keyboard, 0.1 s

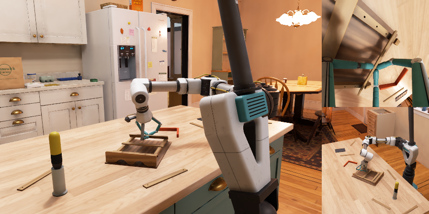R -66 424 1242, 11 88 45, 21 -47 86, 7, tips 0 -12 166, 8 5 165, -7 6 165. Base. Camera 446, 0 20 98, 100 1 0

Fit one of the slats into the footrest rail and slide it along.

> a1 r1 s2 z13 thumb 0 3 1 index -3 -2 0 middle 2 -2 0
